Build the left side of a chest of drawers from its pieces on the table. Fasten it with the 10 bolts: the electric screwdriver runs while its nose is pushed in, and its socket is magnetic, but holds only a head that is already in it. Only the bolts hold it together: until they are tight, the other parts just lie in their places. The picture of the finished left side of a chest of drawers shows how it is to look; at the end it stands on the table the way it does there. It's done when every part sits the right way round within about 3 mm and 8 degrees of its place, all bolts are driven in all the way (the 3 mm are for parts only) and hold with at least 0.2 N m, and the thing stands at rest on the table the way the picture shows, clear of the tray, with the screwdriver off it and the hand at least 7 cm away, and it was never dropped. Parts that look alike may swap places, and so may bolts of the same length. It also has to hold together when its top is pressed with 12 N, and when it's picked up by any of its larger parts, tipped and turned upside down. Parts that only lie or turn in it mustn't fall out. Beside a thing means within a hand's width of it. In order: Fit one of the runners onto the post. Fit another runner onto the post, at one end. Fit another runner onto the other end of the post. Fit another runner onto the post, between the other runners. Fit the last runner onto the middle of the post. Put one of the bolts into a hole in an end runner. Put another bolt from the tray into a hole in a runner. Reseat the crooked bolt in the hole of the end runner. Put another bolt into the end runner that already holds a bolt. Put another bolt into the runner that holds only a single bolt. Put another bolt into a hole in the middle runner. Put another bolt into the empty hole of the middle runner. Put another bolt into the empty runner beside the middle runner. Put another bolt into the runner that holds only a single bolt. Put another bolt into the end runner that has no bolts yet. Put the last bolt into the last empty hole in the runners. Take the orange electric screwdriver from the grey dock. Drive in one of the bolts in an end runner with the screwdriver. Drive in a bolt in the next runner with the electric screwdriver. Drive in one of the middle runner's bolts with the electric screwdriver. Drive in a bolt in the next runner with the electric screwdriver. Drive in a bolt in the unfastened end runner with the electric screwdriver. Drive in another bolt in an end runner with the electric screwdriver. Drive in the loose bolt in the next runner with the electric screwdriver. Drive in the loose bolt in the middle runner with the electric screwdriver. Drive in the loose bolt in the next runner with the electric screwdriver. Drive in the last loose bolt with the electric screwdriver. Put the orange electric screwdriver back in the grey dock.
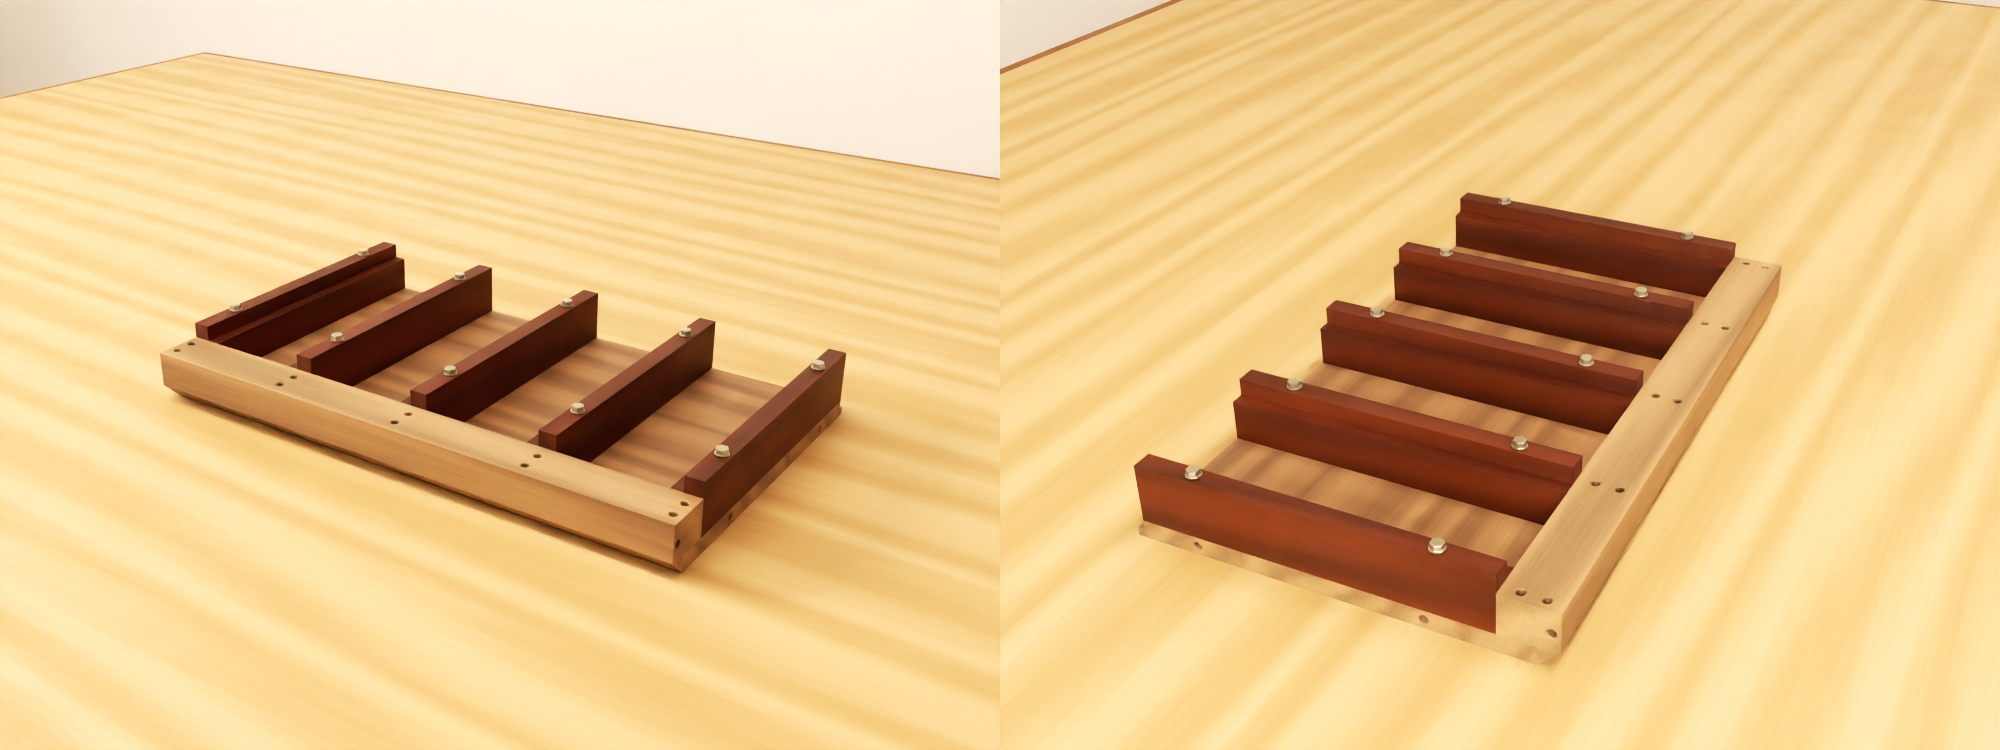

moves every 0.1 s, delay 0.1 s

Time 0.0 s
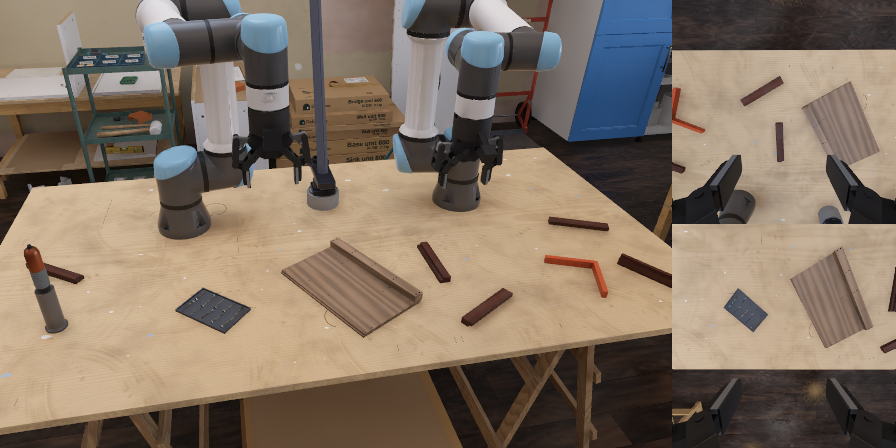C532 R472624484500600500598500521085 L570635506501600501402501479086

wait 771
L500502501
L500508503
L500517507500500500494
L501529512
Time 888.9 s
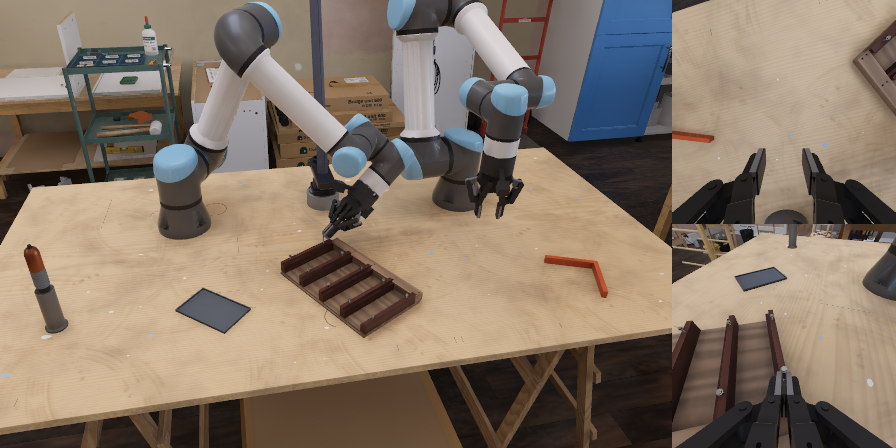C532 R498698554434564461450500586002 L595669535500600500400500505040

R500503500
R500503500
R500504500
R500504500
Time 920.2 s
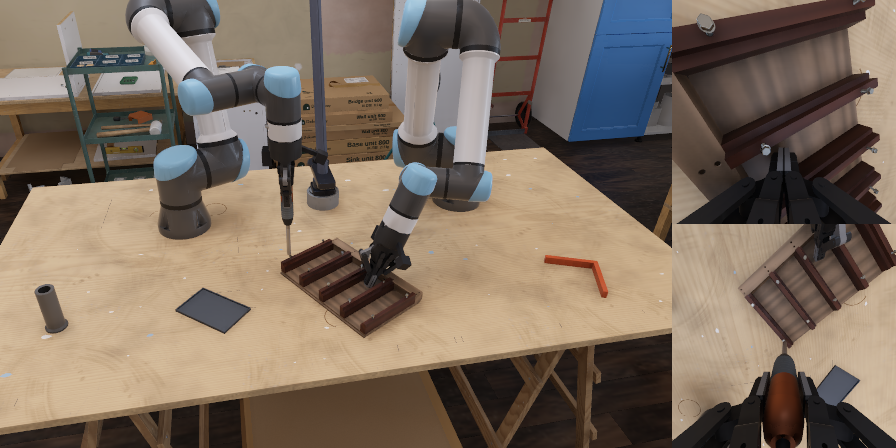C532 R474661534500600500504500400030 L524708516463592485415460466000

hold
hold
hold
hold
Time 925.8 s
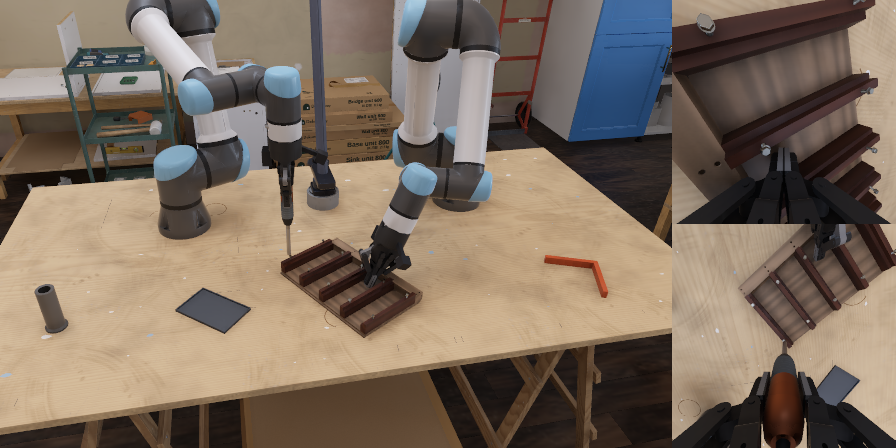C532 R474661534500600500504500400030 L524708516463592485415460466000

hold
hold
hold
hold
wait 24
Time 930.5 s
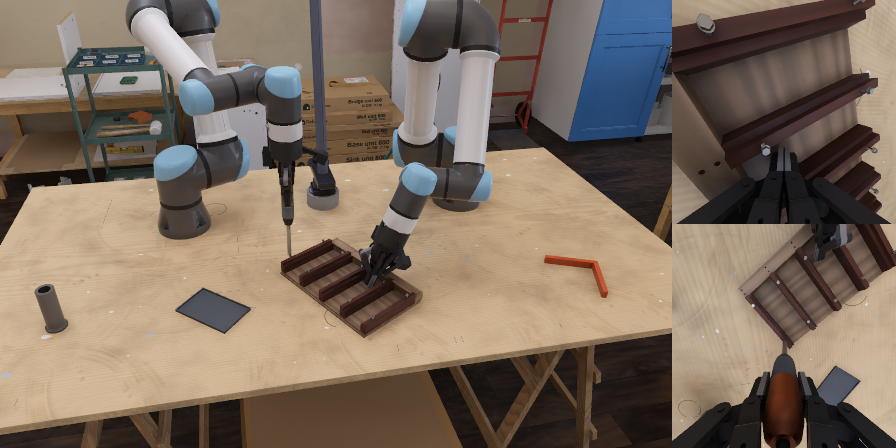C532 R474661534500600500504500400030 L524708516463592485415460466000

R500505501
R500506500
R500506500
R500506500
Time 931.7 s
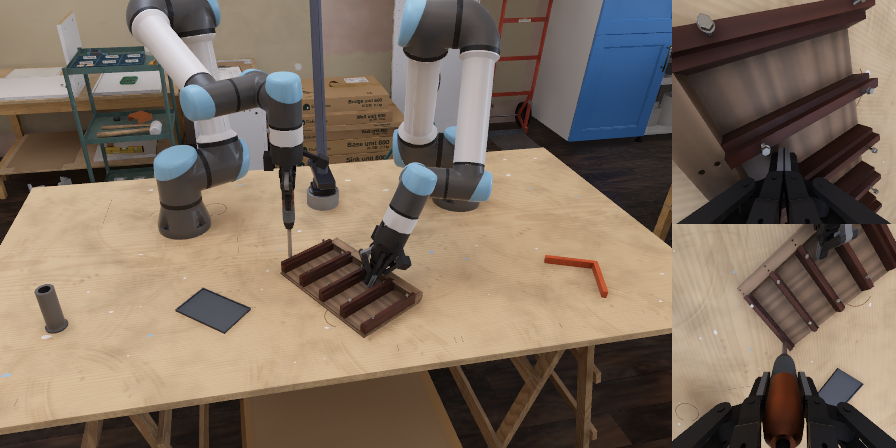C532 R474664534500600500504500400030 L524708516463592485415460466000

R500505500
hold
hold
hold
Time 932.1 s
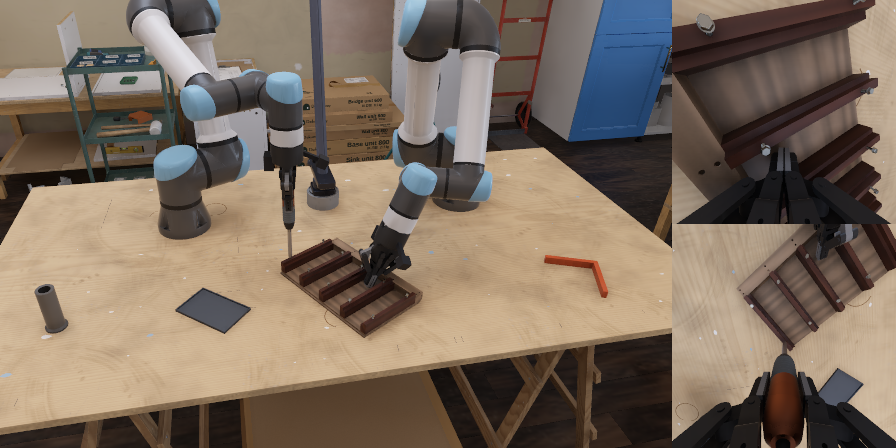C532 R475664534500600500504500400030 L524708516463592485415460466000

hold
hold
R500505500
hold
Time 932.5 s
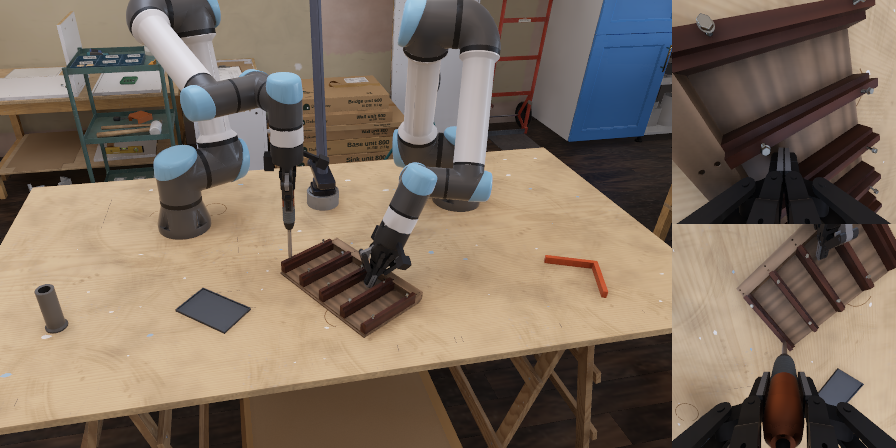C532 R475664534500600500504500400030 L524708516463592485415460466000

hold
hold
hold
R499505500
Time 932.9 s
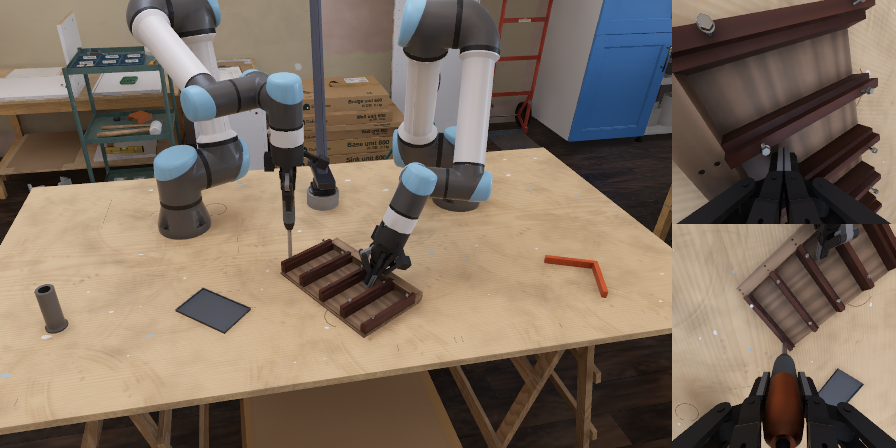C532 R475664534500600500504500400030 L524708516463592485415460466000

hold
hold
hold
hold
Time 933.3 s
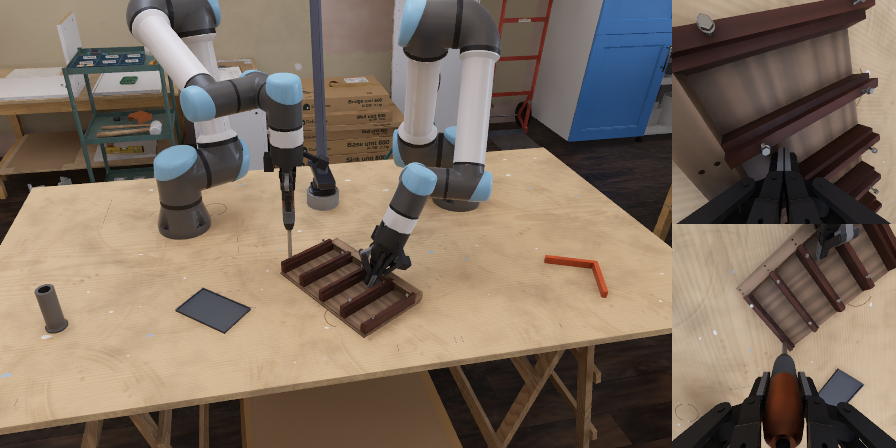C532 R474664534500600500504500400030 L524708516463592485415460466000

hold
R500505501
hold
hold
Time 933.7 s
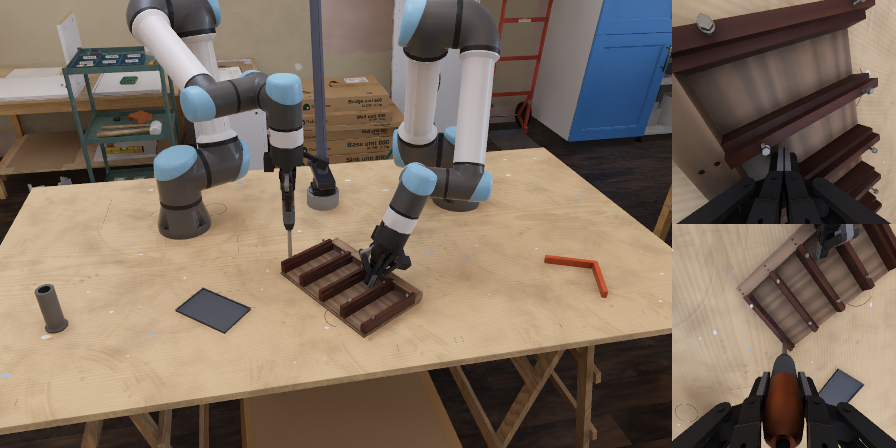C532 R475665534500600500504500400030 L524708516463592485415460466000

hold
hold
R499505500
hold
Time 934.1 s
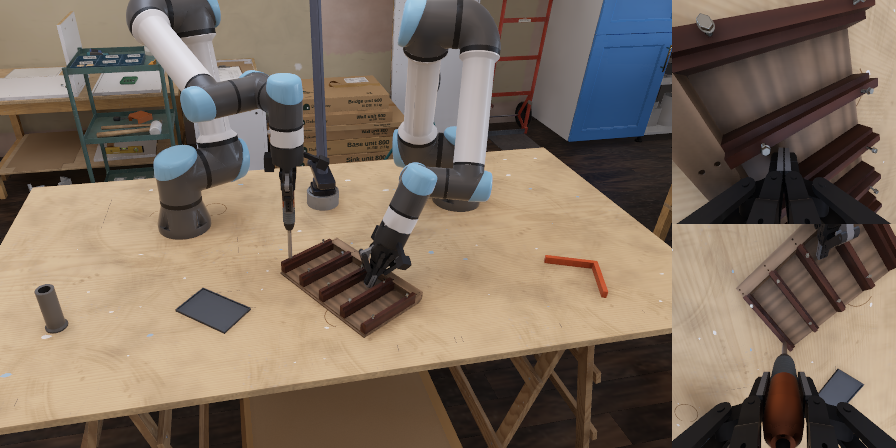C532 R475665534500600500504500400030 L524708516463592485415460466000

hold
hold
hold
R500505500
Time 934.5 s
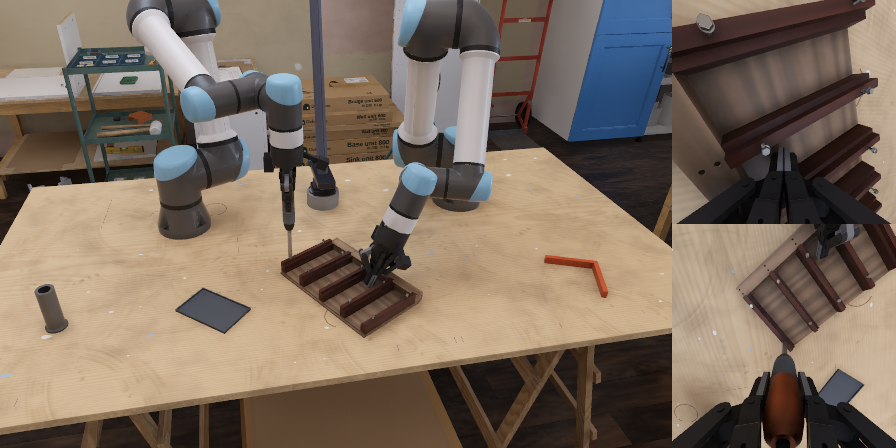C532 R474665534500600500504500400030 L524708516463592485415460466000

hold
hold
hold
hold
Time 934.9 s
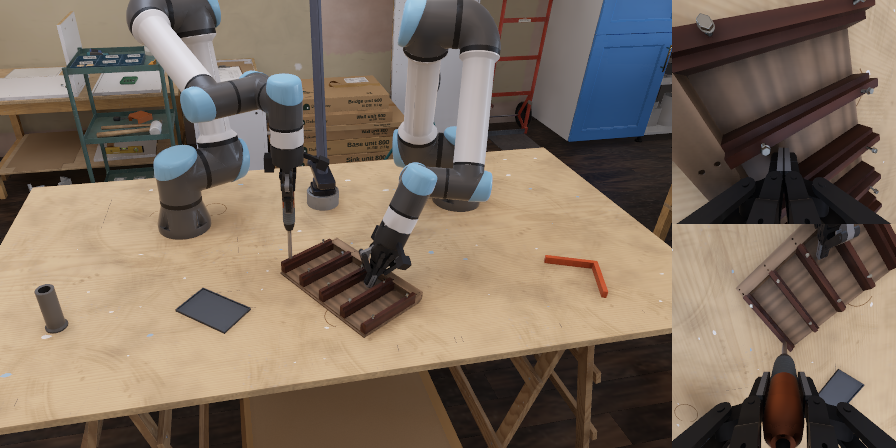C532 R475665534500600500504500400030 L524708516463592485415460466000

hold
R499505500
hold
hold
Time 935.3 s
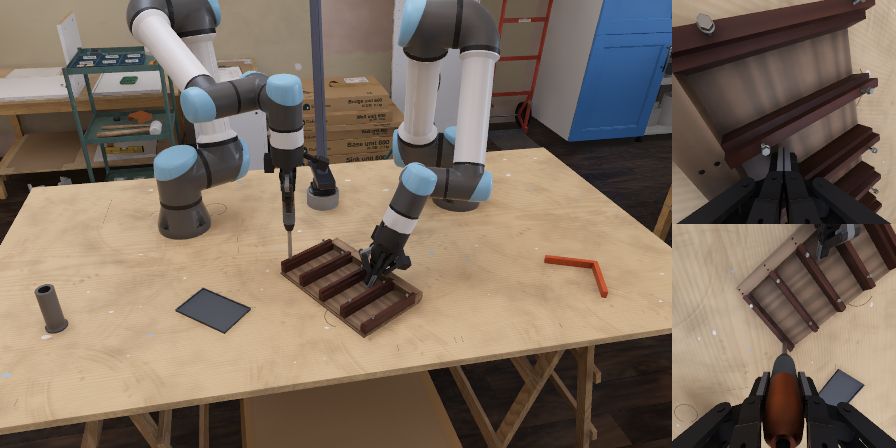C532 R475665534500600500504500400030 L524708516463592485415460466000

R500505501
hold
hold
hold
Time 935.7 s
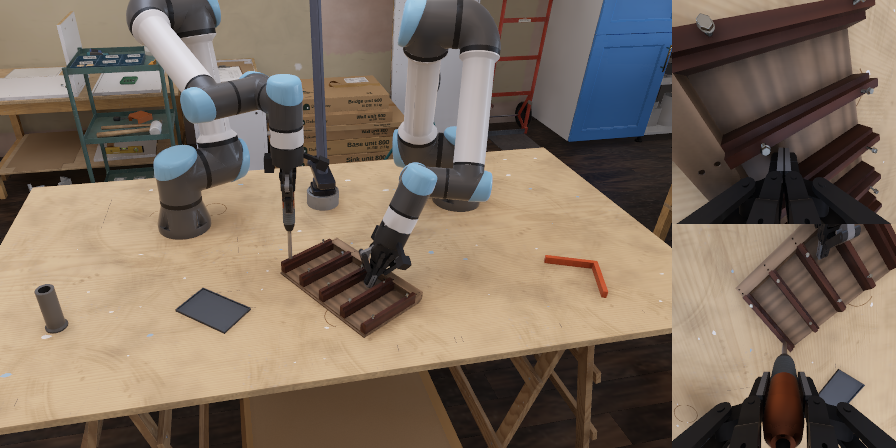C532 R475665534500600500504500400030 L524708516463592485415460466000

hold
hold
R500505500
hold
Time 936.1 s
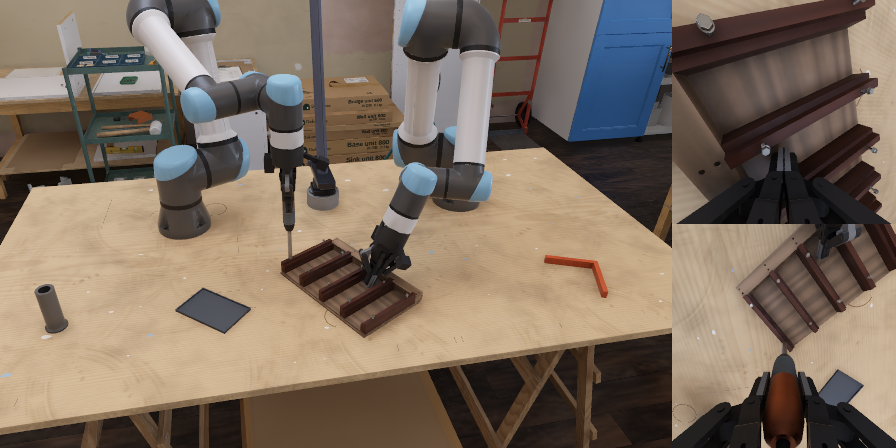C532 R475665534500600499505499400030 L524708516463592485415460466000

hold
hold
hold
hold
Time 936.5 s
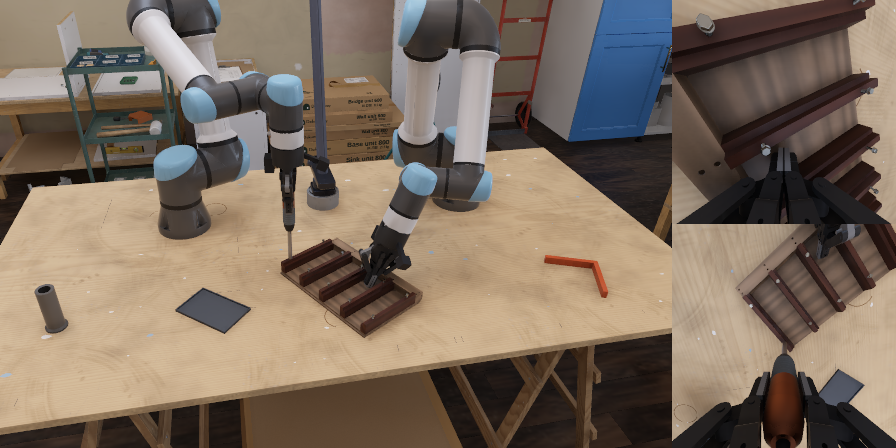C532 R475665534500600500504500400030 L524708516463592485415460466000

hold
hold
hold
hold
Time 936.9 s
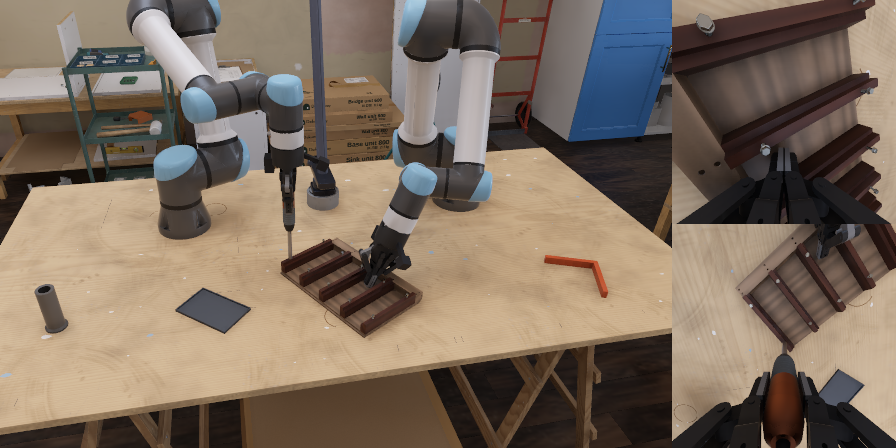C532 R475665534500600500504500400030 L524708516463592485415460466000

hold
hold
hold
hold
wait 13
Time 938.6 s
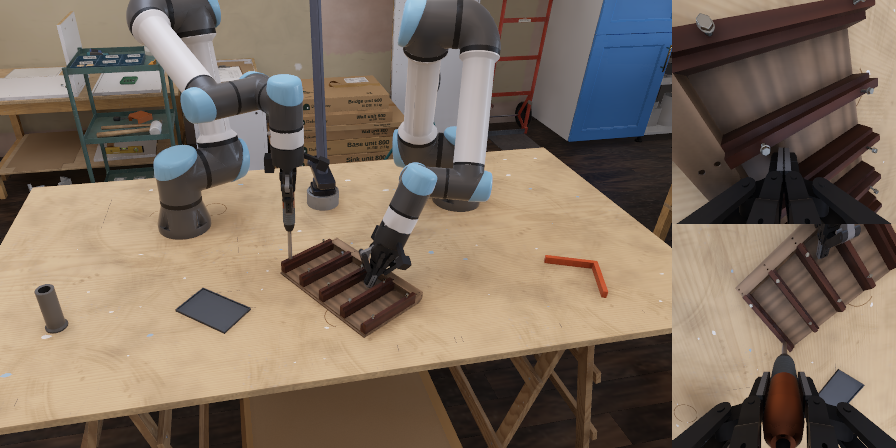C532 R475665534500600500504500400030 L524708516463592485415460466000

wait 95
L501506501
hold
hold
hold
hold
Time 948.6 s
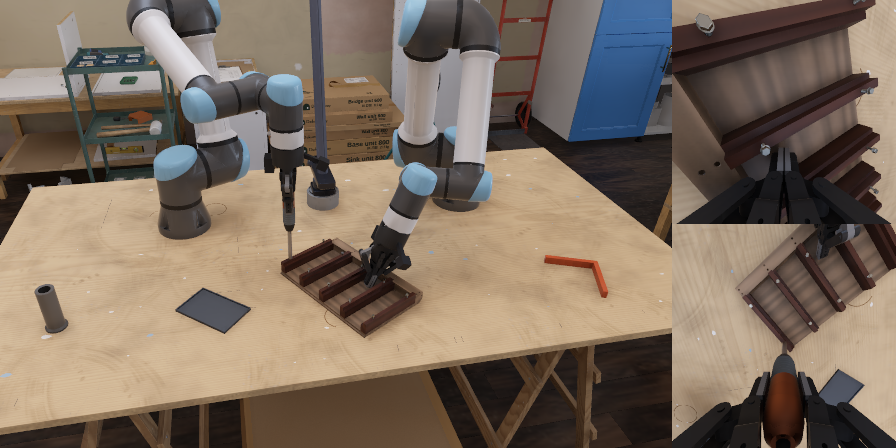C532 R475665534500600500504500400030 L524708516463592485415460466000

hold
hold
hold
hold
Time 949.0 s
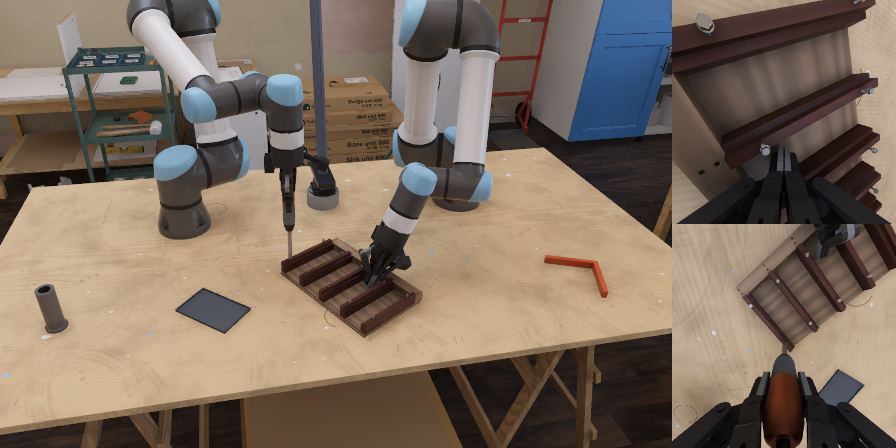C532 R475665534500600500504500400030 L524708516463592485415460466000

hold
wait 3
R499503501
R499500501
R499495500
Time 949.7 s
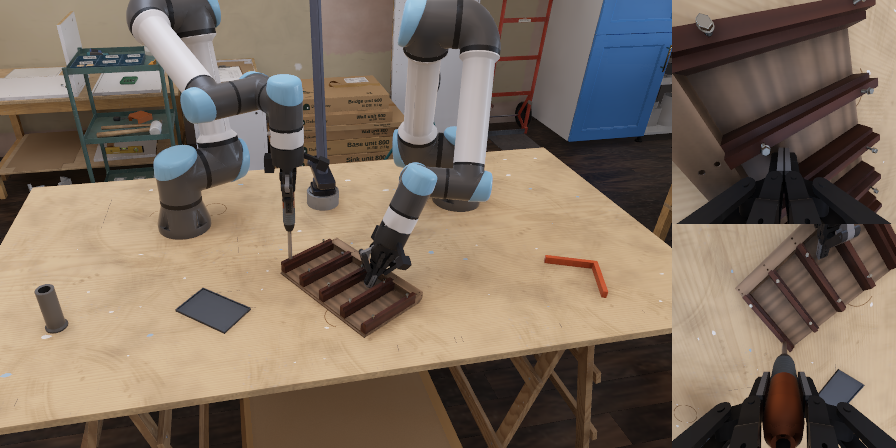C532 R475665534500600499504499400030 L524708516463592485415460466000

R499489499
R496483491
R490477477
R487478465501500500500
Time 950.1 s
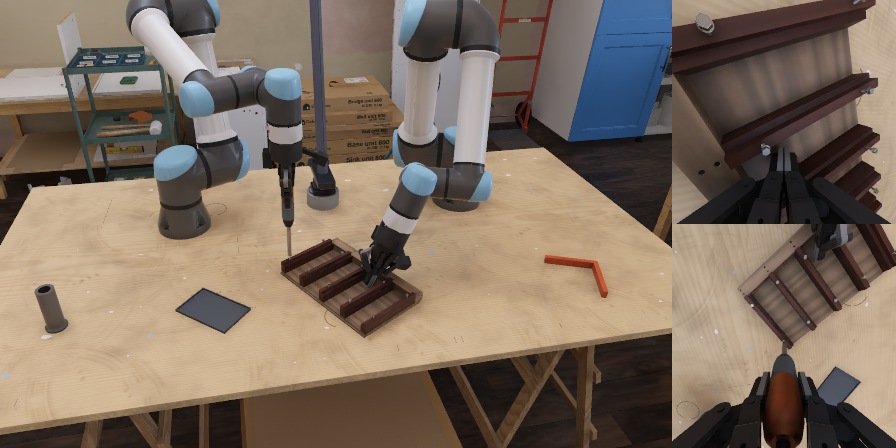C532 R474661533500600499504499400030 L524708516463592485415460466000

R490482457
R507491465
R531502487501500500500
R541510504
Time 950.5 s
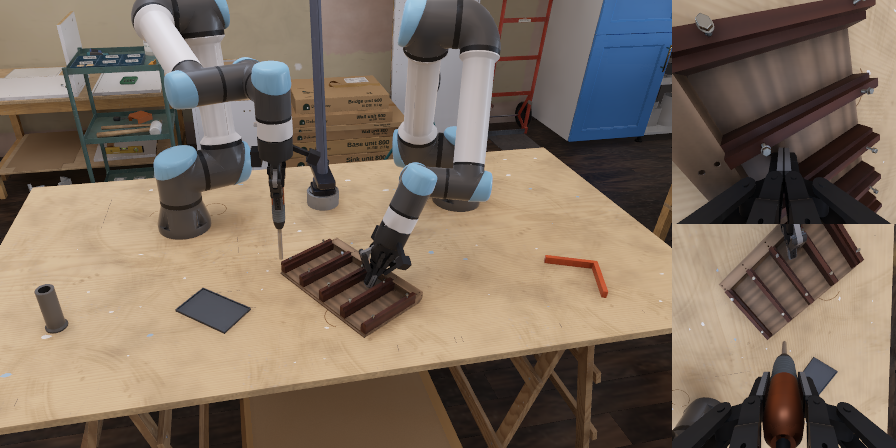C532 R472654517501600501504501400030 L524708516463592485415460466000

R535514509
R523514507
R511511504
R504506502
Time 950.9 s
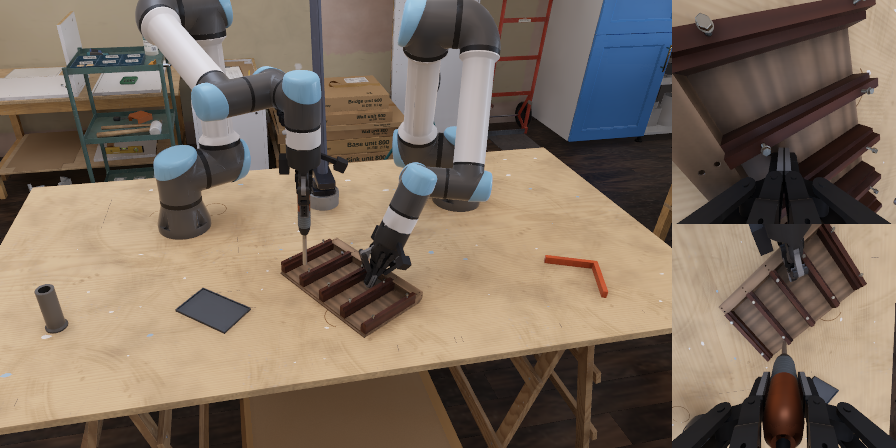C532 R486659519500600501504501400030 L524708516464592485415461466000

hold
R501500501
hold
hold
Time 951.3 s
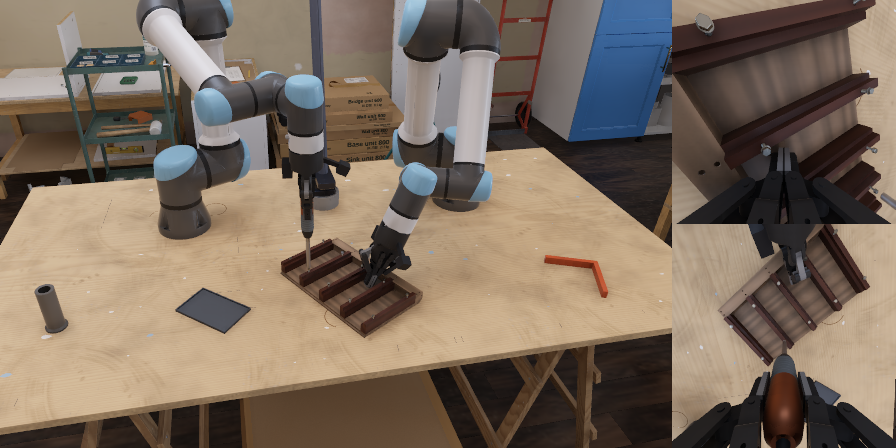C532 R487661520501600501504501400030 L524708516463592485415460466000

hold
hold
hold
hold
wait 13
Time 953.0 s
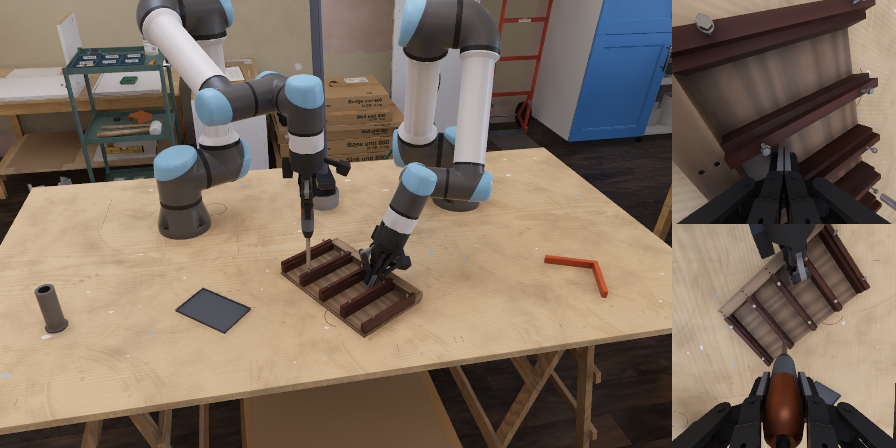C532 R487661520501600501504501400030 L524708516463592485415460466000

hold
hold
hold
hold
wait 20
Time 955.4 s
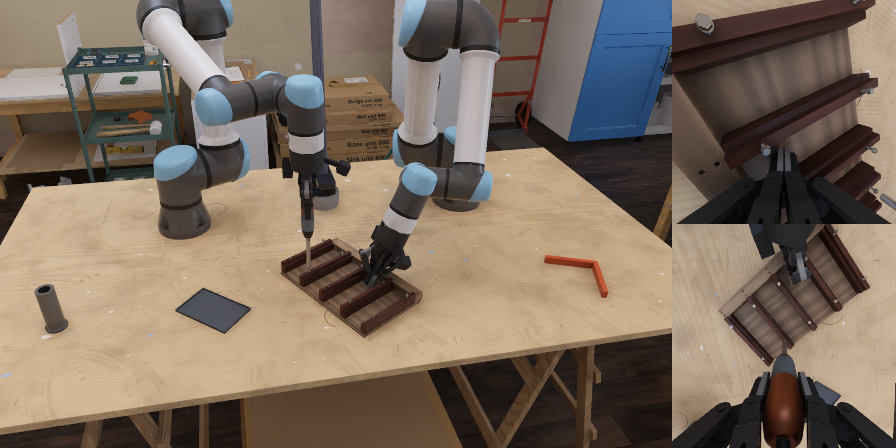C532 R487661520501600501504501400030 L524708516463592485415460466000

hold
hold
hold
hold
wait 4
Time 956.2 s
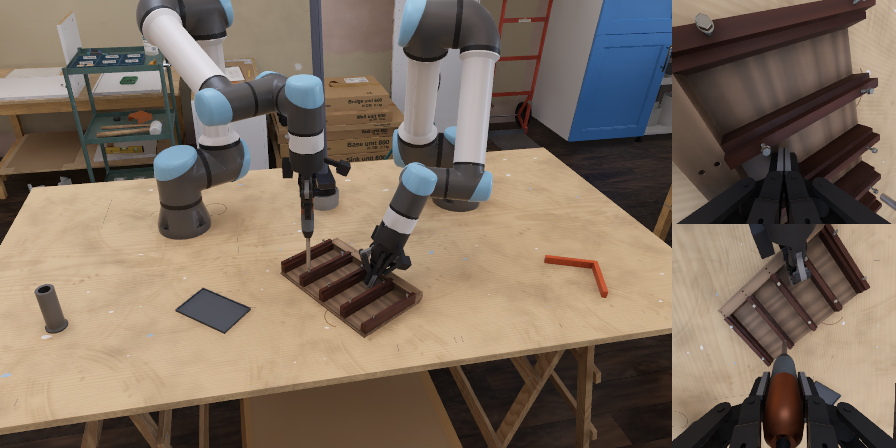C532 R487661520501600501504501400030 L524708516463592485415460466000

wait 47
R500501500
R500503499
R500505499
R500506500
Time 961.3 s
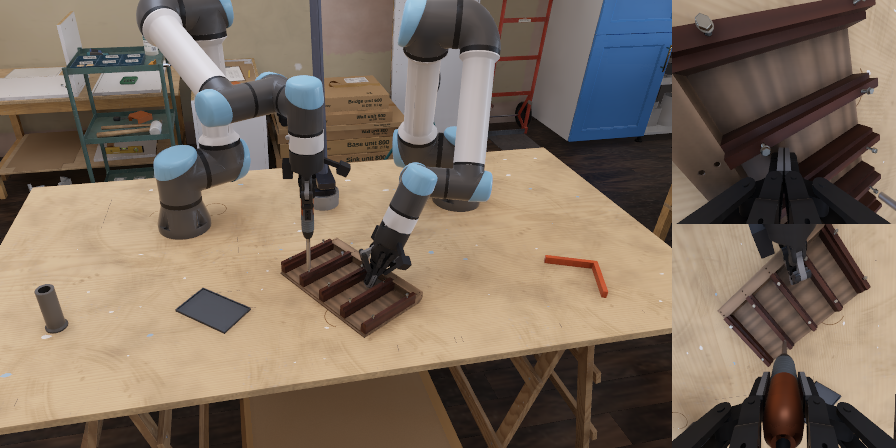C532 R487661520501600501504501400030 L524708516463592485415460466000

R500506501
R499506501
hold
R500504500
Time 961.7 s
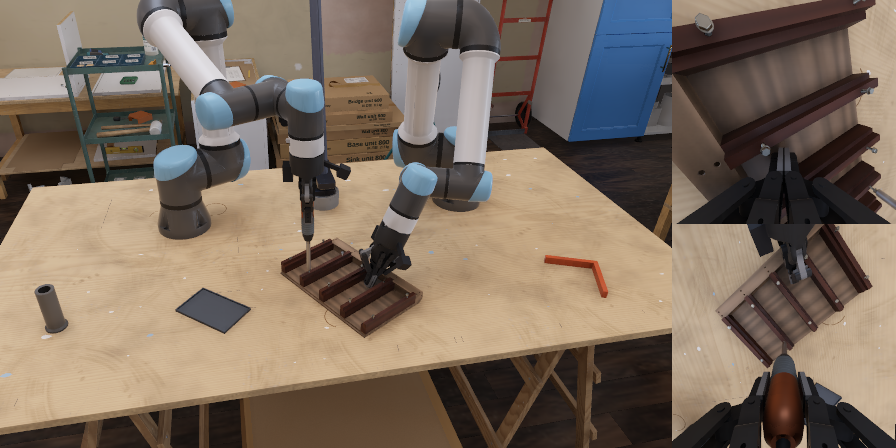C532 R487663520501600501504501400030 L524708516463592485415460466000

R500505500
hold
R500504501
R500505501
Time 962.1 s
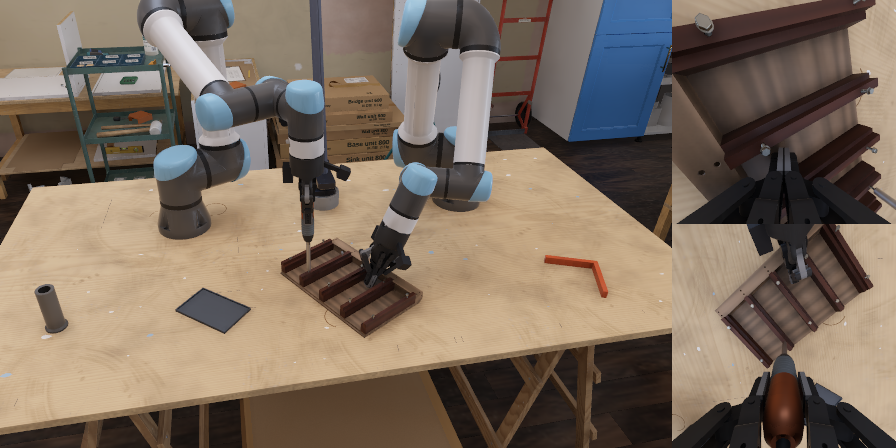C532 R487663520501600501504501400030 L524708516463592485415460466000

hold
hold
R499504500
R499505500
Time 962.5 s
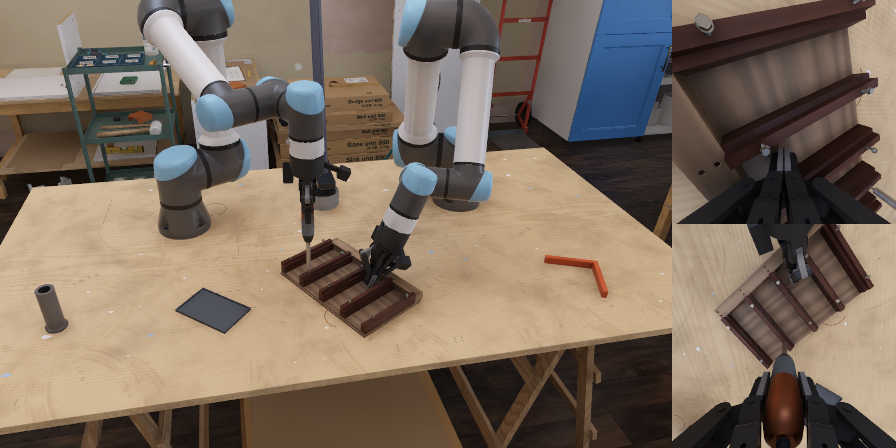C532 R487664520500600501504501400030 L524708516463592485415460466000

hold
R500505501
hold
hold
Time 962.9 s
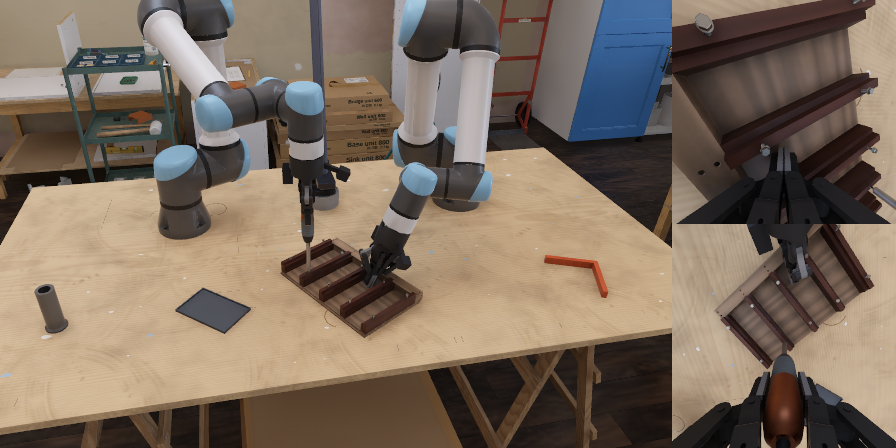C532 R487664520501600501504501400030 L524708516463592485415460466000

hold
hold
R500505500
hold
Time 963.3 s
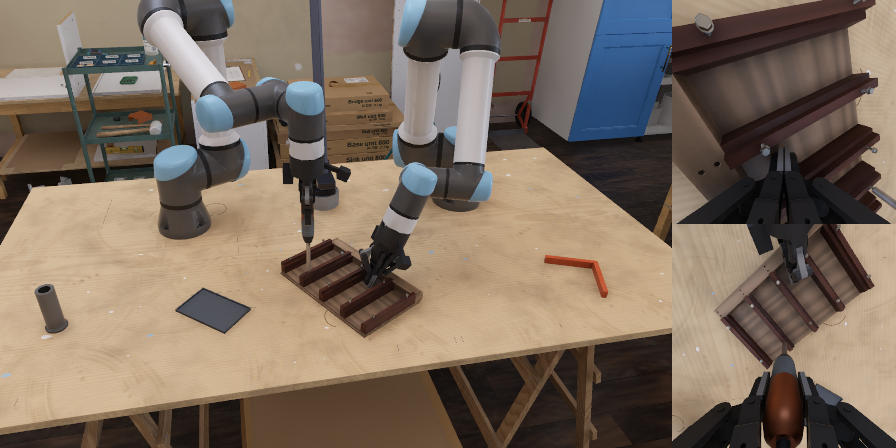C532 R487664520501600501504501400030 L524708516463592485415460466000

hold
R499505501
hold
hold
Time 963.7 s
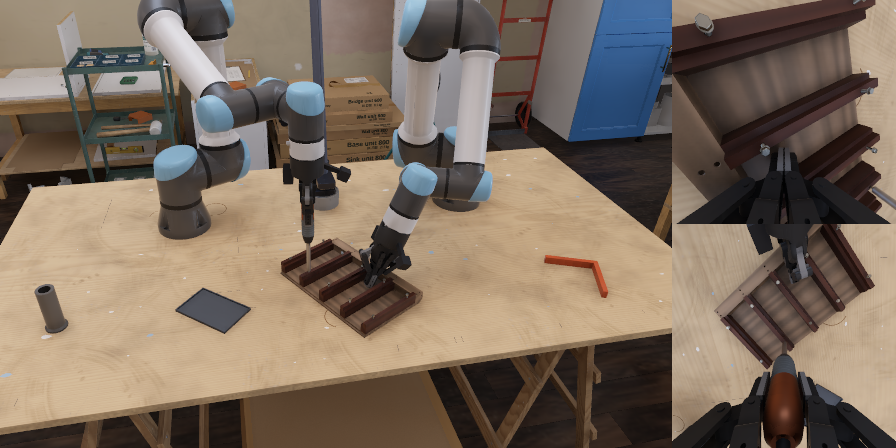C532 R487664520501600501504501400030 L524708516463592485415460466000

R500505500
hold
hold
R499505501
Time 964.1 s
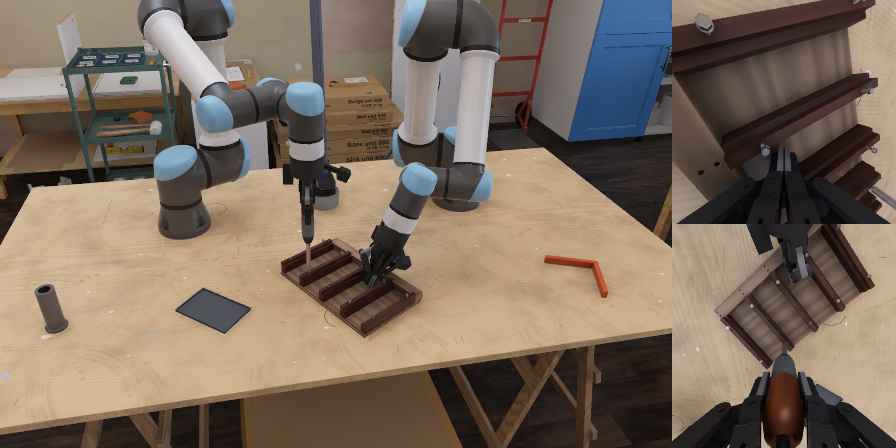C532 R487664520501600501504501400030 L524708516463592485415460466000

hold
hold
R500505500
hold
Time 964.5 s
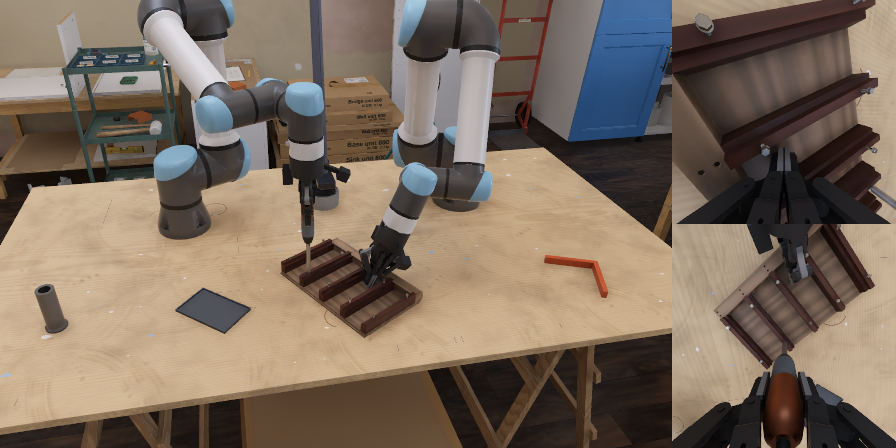C532 R487665520501600501504501400030 L524708516463592485415460466000

R500505501
hold
hold
R499505500
